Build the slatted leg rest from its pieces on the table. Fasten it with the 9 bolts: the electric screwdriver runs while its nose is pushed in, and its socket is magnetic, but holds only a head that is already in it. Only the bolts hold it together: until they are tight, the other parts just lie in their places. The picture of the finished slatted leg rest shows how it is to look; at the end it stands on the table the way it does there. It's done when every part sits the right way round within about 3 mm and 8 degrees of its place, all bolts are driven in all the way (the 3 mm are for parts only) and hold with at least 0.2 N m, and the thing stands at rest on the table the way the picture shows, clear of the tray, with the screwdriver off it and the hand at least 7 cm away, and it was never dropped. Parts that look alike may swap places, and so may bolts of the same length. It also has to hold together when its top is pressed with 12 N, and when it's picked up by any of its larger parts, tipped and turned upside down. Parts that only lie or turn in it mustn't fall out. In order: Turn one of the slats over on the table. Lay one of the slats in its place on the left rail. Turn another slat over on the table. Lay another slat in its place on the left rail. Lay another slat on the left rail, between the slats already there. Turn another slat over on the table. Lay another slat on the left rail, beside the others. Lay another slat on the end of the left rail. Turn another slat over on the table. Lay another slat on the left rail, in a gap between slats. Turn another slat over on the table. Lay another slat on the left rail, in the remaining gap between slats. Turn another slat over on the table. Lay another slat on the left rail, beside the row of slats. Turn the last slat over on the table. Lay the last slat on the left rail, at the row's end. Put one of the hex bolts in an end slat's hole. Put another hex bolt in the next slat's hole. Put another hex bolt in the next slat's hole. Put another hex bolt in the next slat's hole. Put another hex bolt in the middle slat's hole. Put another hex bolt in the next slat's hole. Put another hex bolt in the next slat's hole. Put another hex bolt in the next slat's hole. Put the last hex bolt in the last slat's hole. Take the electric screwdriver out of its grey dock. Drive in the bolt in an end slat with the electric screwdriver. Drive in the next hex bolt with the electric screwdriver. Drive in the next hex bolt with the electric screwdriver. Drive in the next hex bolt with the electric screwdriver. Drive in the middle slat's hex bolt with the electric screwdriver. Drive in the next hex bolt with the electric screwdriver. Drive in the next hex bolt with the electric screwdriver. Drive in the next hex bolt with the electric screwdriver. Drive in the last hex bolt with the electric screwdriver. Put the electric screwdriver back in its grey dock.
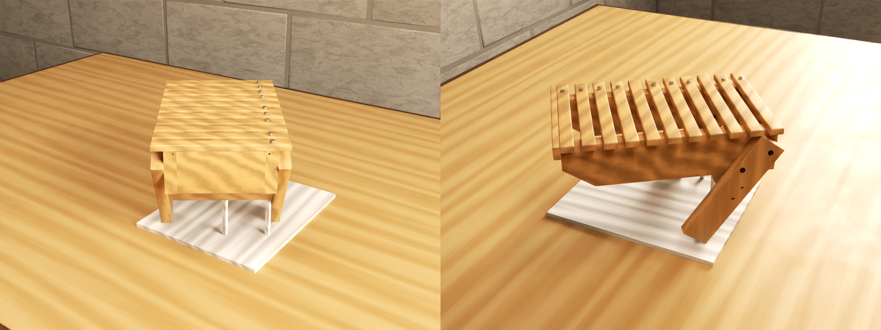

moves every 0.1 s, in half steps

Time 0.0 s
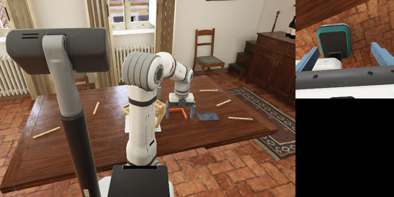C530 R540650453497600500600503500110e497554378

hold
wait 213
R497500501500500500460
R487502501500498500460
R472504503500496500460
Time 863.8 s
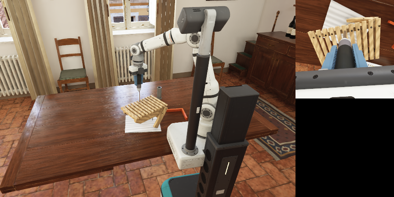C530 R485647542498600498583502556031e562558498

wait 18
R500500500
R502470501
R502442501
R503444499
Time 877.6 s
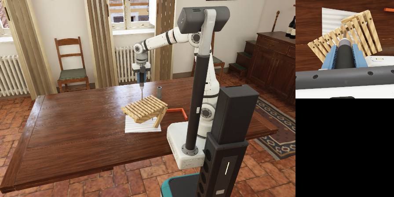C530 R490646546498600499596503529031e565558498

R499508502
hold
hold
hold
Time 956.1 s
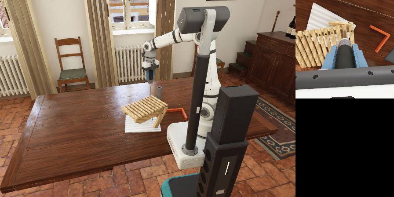C530 R504646557498600498581503559031e571557499

hold
hold
hold
R498508499
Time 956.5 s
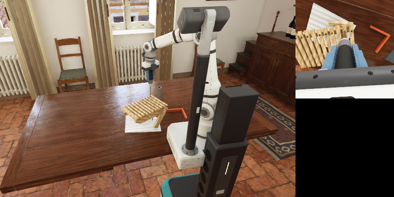C530 R504646557497600499581503559031e571557498

hold
hold
R500506500
hold
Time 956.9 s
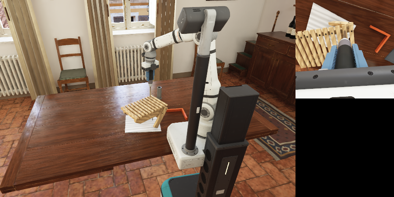C530 R504646557498600499581503559031e571557499

R500508500
hold
hold
hold
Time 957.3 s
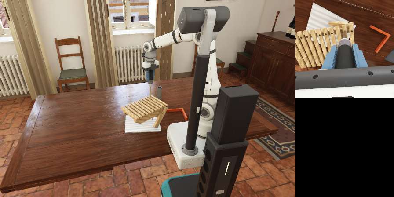C530 R504646557498600499581503559031e571557499

hold
hold
hold
R500508500
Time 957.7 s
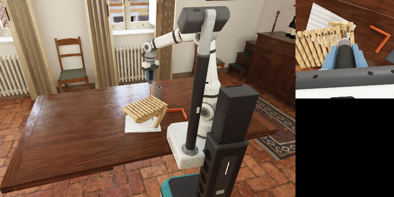C530 R504646557498600499581503559031e571557499

hold
hold
hold
hold
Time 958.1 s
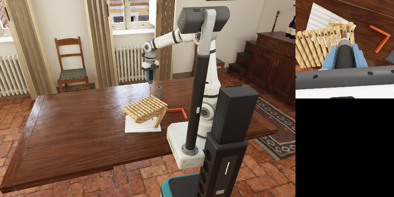C530 R504647557497600498581503559031e571557499

hold
hold
hold
hold
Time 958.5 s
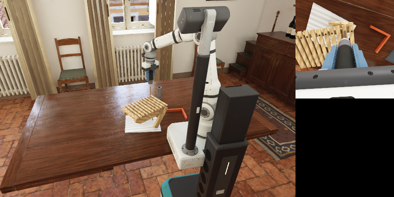C530 R504647557497600498580503560031e571557499

hold
hold
hold
hold
R501508498
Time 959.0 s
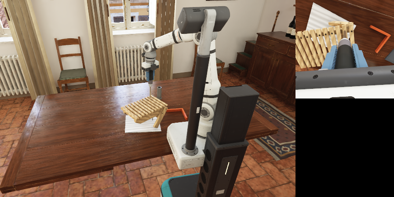C530 R504647557497600498581503559031e571557499

hold
hold
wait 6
R498508499
hold
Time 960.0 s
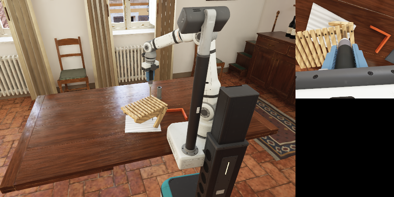C530 R504647557498600499581503559031e571557499

hold
hold
hold
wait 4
R500504500
